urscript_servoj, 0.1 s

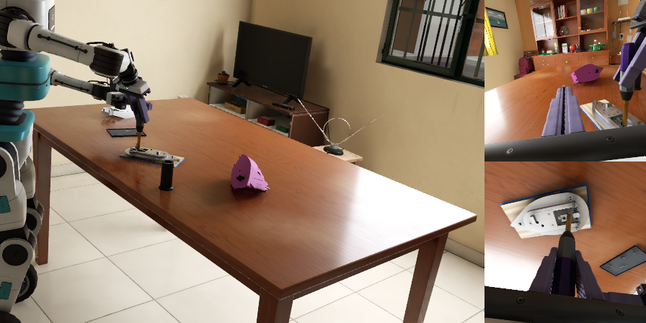R joints 80 26 -96 108 -121 63 -135, 469 17 147, 33 32 -89, -69 72 0, 29. L joints -10 38 -15 102 -40 23 -105, 501 171 153, 75 -66 -3, -66 -75 5, 2. Torso joints 405. Base. Camera 335 -2084 726, 24 92 -32, 97 -21 12
servoj([1.3946, 0.4510, -1.6745, 1.8862, -2.1091, 1.1004, -2.3478]) # right
rq_move(197) # right
servoj([-0.1711, 0.6656, -0.2575, 1.7829, -0.7066, 0.4024, -1.8371]) # left
rq_move(252) # left
set_torso([0.405])
set_base([0.000, 0.000, 0.0000])

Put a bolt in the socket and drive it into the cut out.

servoj([1.3832, 0.4544, -1.6810, 1.8888, -2.1322, 1.0889, -2.3388]) # right
rq_move(217) # right
servoj([-0.1872, 0.6212, -0.2310, 1.7870, -0.7230, 0.4134, -1.8968]) # left
rq_move(255) # left
set_base([0.000, 0.000, -0.0003])
